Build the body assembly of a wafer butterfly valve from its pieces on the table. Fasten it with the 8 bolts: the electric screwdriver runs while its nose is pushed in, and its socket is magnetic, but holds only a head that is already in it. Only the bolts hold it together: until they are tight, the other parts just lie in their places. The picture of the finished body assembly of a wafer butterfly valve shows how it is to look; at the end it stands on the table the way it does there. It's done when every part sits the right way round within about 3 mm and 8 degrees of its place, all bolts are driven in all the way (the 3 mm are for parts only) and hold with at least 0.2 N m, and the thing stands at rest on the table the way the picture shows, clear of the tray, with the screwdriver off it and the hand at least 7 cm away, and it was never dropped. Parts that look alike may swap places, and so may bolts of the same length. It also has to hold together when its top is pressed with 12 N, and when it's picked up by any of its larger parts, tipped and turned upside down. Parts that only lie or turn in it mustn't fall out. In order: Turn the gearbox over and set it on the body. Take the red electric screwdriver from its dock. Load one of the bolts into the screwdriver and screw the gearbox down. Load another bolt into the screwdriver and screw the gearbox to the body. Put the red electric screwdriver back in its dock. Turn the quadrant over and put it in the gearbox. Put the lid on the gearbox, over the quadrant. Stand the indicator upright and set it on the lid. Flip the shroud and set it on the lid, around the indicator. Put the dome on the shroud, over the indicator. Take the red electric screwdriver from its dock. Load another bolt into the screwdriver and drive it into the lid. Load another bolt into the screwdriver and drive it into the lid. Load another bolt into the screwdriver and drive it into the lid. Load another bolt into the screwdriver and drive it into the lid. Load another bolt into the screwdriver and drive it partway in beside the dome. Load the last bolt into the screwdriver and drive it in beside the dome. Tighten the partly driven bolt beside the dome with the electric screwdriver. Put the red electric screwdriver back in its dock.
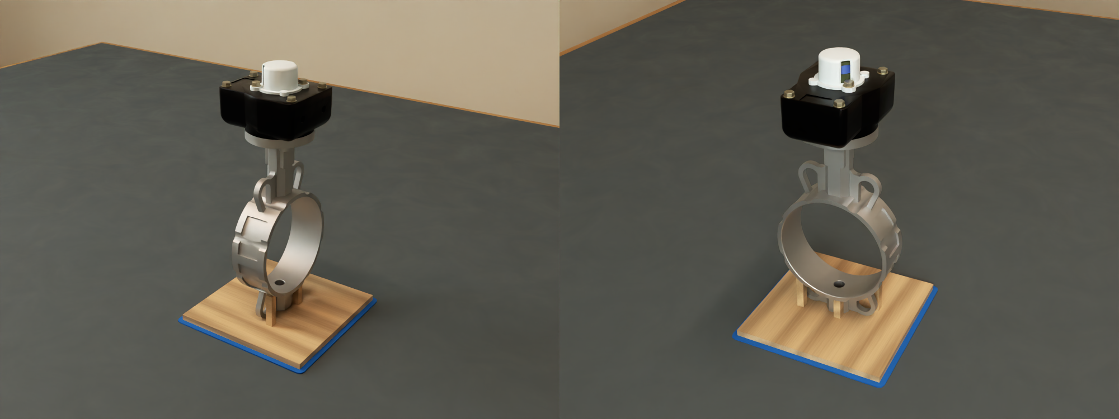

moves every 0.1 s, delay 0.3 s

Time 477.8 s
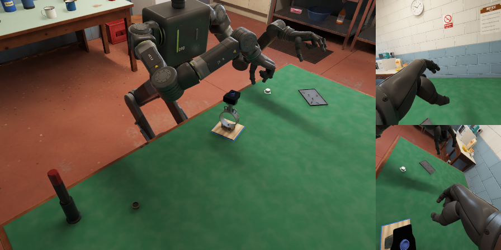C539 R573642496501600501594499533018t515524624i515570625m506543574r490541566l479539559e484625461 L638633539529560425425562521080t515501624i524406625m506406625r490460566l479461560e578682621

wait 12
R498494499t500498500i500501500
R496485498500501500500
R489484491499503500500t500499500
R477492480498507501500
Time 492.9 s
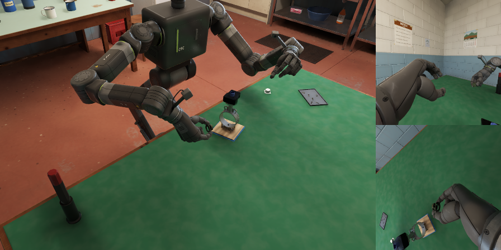C539 R520652436565542563530562428008t516531624i515565625m506544567r490542560l479540554e413629464 L583627482435546440478564573033t515477624i523429625m506429625r490460566l479461560e586670584

R529483523509502486500 L477500480498509501500e506483486
R529484523509502487500 L478503483499508501500e502488487
R528485522508502488500 L479504485499506501500
R524487519506501490500 L481505488
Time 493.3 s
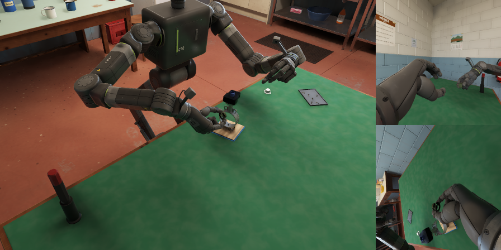C539 R532645444574517565541565436008t516531624i515565625m506544567r490542560l479540554e415633463 L572627472424544452491566574033t515477624i523429625m506429625r490460566l479461560e586664574

R520488517505501492500 L483505491
R516490514504501494500 L486505493500500500500
R513492512503501496500 L488504496
R508495507502500497500 L492503498
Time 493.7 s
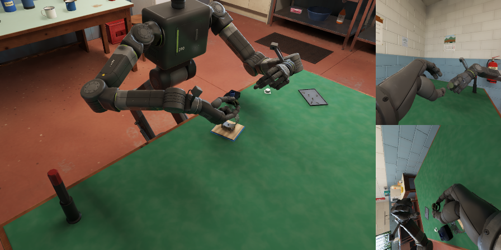C539 R543639453576497564551564443008t516531624i515565625m506544567r490542560l479540554e420638463 L564628465420542458496567574033t515477624i523429625m506429625r490460566l479461560e585661569

R504497504 L496501500
hold
Rt500504499
hold
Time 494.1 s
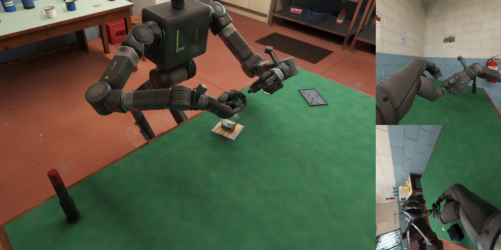C539 R548635457577489563554564445008t516531624i515565625m506544567r490542560l479540554e424641462 L559631463420542458497567574033t515477624i523429625m506429625r490460566l479461560e583663567

hold
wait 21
L497500499500501500500
L492501496501502499500
L488503493
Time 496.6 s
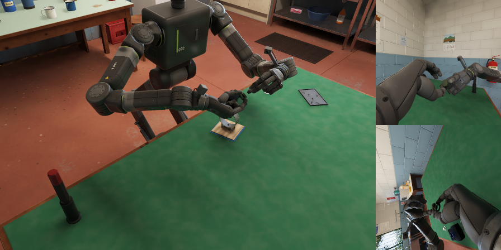C539 R549635457576488563555564446008t515531624i515565625m506544567r490542560l479540554e424641462 L559631462420542458496567574033t515477624i523429625m506429625r490460566l479461560e582663567

L487504493501502499500
L488504495501501499500
L492503498
L495502500
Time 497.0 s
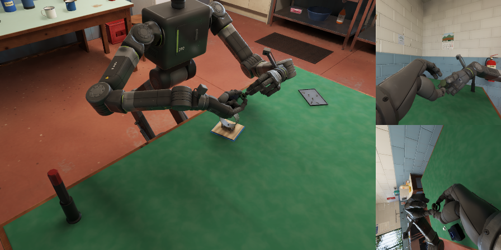C539 R549635457576488563555564446008t515531624i515565625m506544567r490542560l479540554e424641462 L555632460419544460499566575033t515477624i523429625m506429625r490460566l479461560e581662565

L497501500
hold
L499499501
Li500501500
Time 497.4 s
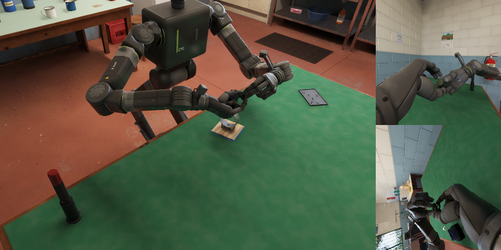C539 R549635457576488563555564446008t515531624i515565625m506544567r490542560l479540554e424641462 L552634458419545461500565576033t515477624i523429625m506429625r490460566l479461560e580662563

Lt500498500i500502500m500502500
Lt500496500r500500499l500500499
Lt500495499i500502499r500500497l500500497
Lt500495499i500502499m500502499
Li500502500r500500497l501500497
Lr500500497l501499498
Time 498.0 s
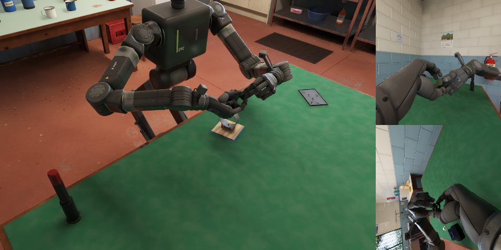C539 R549635457576488563555564446008t515531624i515565625m506544567r490542560l479540554e424641462 L552634458419545461500565576029t515475624i523431625m506431625r490460566l479461559e580662563

Lm500501500r500499498l500499498
Lt500499500i500501500r500499498
hold
Lt500499500m500501500r500499499l500500499
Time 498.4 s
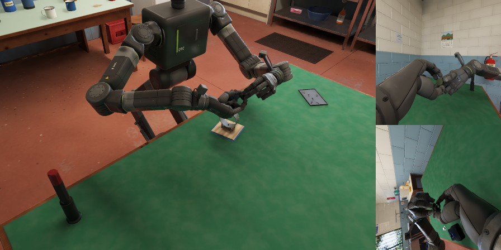C539 R549635457576488563555564446008t515531624i515565625m506544567r490542560l479540554e424641462 L552634458419545461500565576023t515471623i523433625m506432624r490460562l479460556e580662563

Lt500499500i500501500r500499499
hold
Li500501500m500501500
Lt500499500i500501500
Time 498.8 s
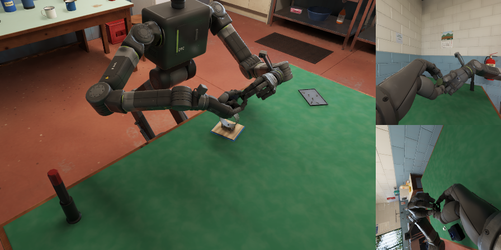C539 R549635457576488563555564446008t515531624i515565625m506544567r490542560l479540554e424641462 L552634458419545461500565576021t515470623i523434625m506433624r490459560l479460554e580662563

hold
Lt500498500i500501500m500501500
hold
hold
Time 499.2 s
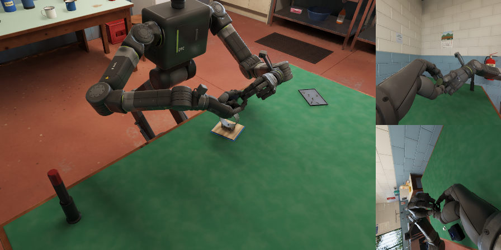C539 R549635457576488563555564446008t515531624i515565625m506544567r490542560l479540554e424641462 L552634458419545461500565576020t515470623i523435625m506434624r490458560l479460554e580662563

Lt500498500i500501500
Lm500501501
hold
Lt500498500i500502500m500502500
Lt500497499
Li500503499m500502499
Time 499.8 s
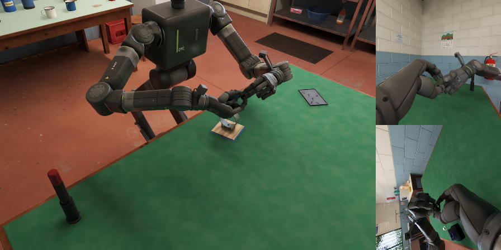C539 R549635457576488563555564446008t515531624i515565625m506544567r490542560l479540554e424641462 L552634458419545461500565576018t515469624i523436625m506435625r490458560l479460554e580662563

Lt500496499
hold
hold
hold
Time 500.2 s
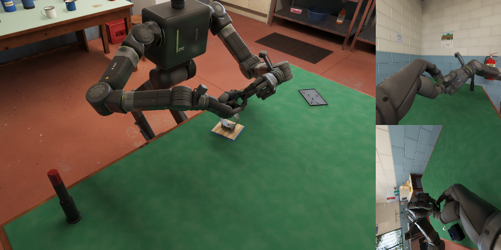C539 R549635457576488563555564446008t515531624i515565625m506544567r490542560l479540554e424641462 L552634458419545461500565576017t515469624i524437625m506436625r490458560l479460554e580662563

hold
Lm500501500
hold
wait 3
Lt501496499
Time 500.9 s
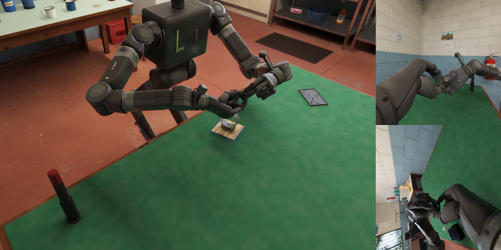C539 R549635457576488563555564446008t515531624i515565625m506544567r490542560l479540554e424641462 L552634458419545461500565576017t515468624i524437625m506436625r490458560l479460554e580662563

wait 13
Rt500503499
Rt500501500i500499500
Rt500499500i500501500
Rt500499500
Rt500498500i500502500
Rt500498500i500503500
Rt500495500i500505500
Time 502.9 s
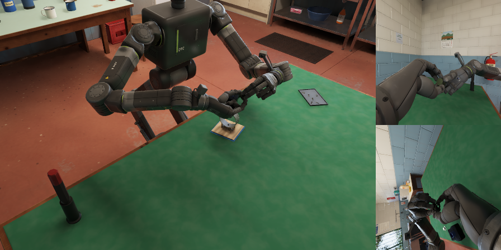C539 R549635457576488563555564446009t515530624i515566625m506544567r490542560l479540554e424641462 L552634458419545461500565576017t516468624i524437625m506436625r490458560l479460554e580662563

Rt500494500m500500502r500500502l500500502
Rm500500505l500500503
Rm500500506r500500503
Rt500498500
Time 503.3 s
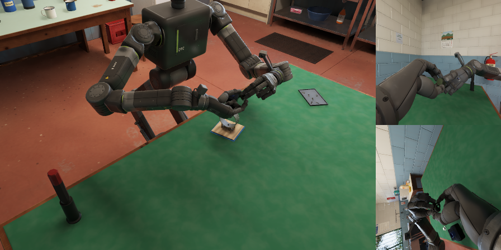C539 R549635457576488563555564446014t515527624i515569625m506544567r490542560l479540554e424641462 L552634458419545461500565576017t516468624i524437625m506436625r490458560l479460554e580662563

Rr500500502l500500502
R499499501m500500501r500499503l500499503
R494500496
R487500490499501500500
R481500485493502502500
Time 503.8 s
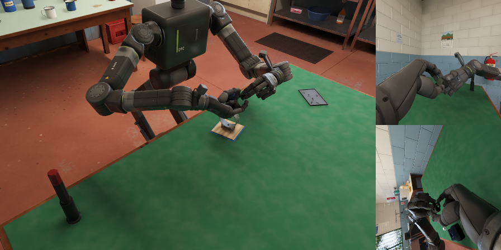C539 R549635457576488563555564446019t515523624i515571625m506543573r490542563l478540557e424641462 L552634458419545461500565576017t516468624i524437625m506436625r490458560l479460554e580662563

R478499484485504504500
R478497484479506505500 L500499505500502498500
R479495485475507506500 L499500510500504495500
R480494486473507507500 L499500515500507490500
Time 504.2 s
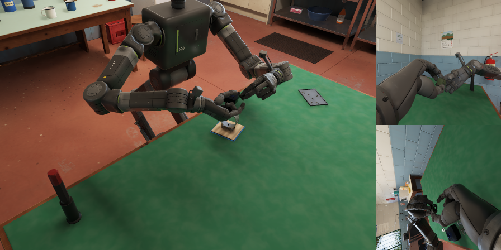C539 R544636453577491563554562443020t515522624i515571625m507543574r490541566l478539560e420640463 L552634458419545461500565576017t516468624i524437625m506436625r490458560l479460554e580662563

R482494487472507507500 L498500518500509486500
R483495487472508507500 L497500520499511483500
R484495488472508507500 L496501520499513482500
R484495488472508507500 L497501519499513481500
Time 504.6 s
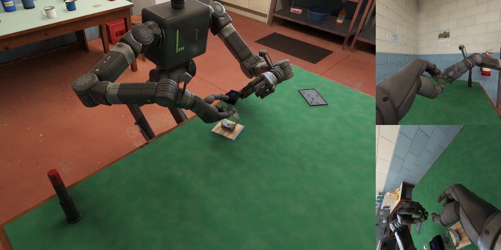C539 R536636446582517554543543421020t515522624i515571625m507543574r490541566l478539560e412632465 L551635461421550465508565576017t516468624i524437625m506436625r490458560l479460554e581661564

R484495489472508507500 L497501519500513481500
R484495489472508507500 L496500518500514481500
R484495489471508507500 L496500518500514480500
R484496488472508507500 L497500518499513480500
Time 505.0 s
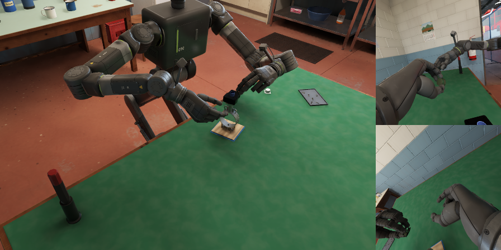C539 R529635439584543533531512406020t515522624i515571625m507543574r490541566l478539560e406626467 L550636469431569477536560571017t516468624i524437625m506436625r490458560l479460554e587654564

R484496488472508507500 L496501518499513480500
R485496489474507507500 L496501518500513481500
R485496490477506506500 L496502518500514481500
R486497490481505505500 L495503519500514481500e505481497
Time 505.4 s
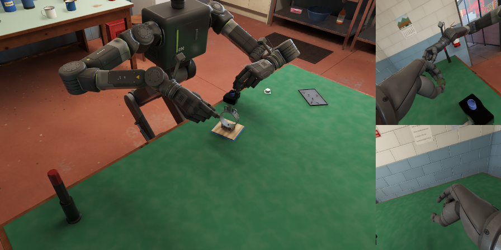C539 R522635433581558504521476405020t515522624i515571625m507543574r490541566l478539560e401623470 L549637476449585488564546562017t516468624i524437625m506436625r490458560l479460554e590646561

R488498491484504504500 L494504520499513481500
R491498492488504503500 L495505520499511483500
R493498494491503502500 L496507518500510485500e505488501
R496498497 L498510516500508488500e508487504
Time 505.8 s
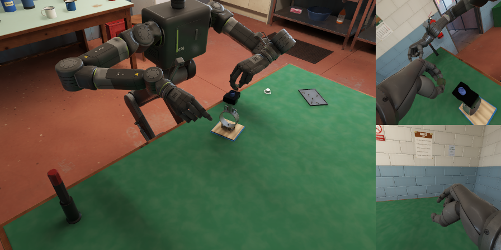C539 R516634427576561477516449416020t515522624i515571625m507543574r490541566l478539560e398621472 L549639484472596496584526548017t516468624i524437625m506436625r490458560l479460554e592639560

L499512513500506491500
R500499501499500500500 L499513509500504495500
L499513505
L499509502
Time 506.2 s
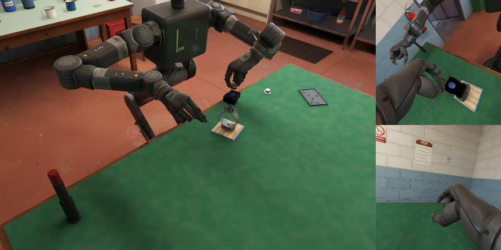C539 R513634423573560466515439423020t515522624i515571625m507543574r490541566l478539560e397620473 L548642490492600498593508536017t516468624i524437625m506436625r490458560l479460554e595634561

hold
hold
hold
hold
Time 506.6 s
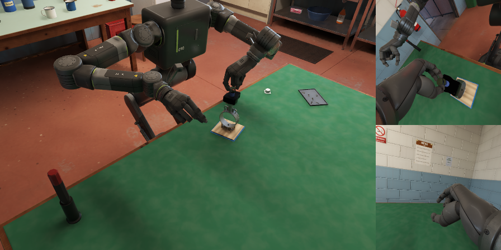C539 R513634423573560466515438423020t515522624i515571625m507543574r490541566l478539560e397620473 L547648493498600498595502531017t516468624i524437625m506436625r490458560l479460554e595635562

hold
hold
hold
Lt500496499
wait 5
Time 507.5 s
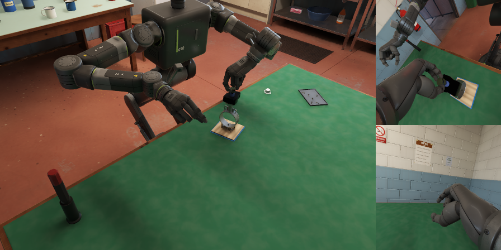C539 R513634423573560466515438423020t515522624i515571625m507543574r490541566l478539560e397620473 L547648492498600498595502531017t515468624i524437625m506436625r490458560l479460554e595635562

hold
hold
hold
hold
hold
Lt501496499
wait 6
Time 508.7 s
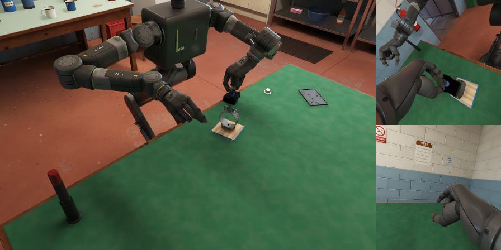C539 R513634423573560466515438423020t515522624i515571625m507543574r490541566l478539560e397620473 L547648492498600498595502531017t516468624i524437625m506436625r490458560l479460554e595635562

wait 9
Lt500496499
hold
L500500502
L501502503499499500500
L501503504
L500503504
L500501503499500500500
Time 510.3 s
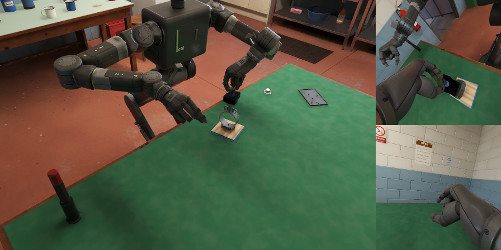C539 R513634423573560466515438423020t515522624i515571625m507543574r490541566l478539560e397620473 L547648493498600498595502531017t515468624i524437625m506436625r490458560l479460554e595635562

hold
hold
hold
hold
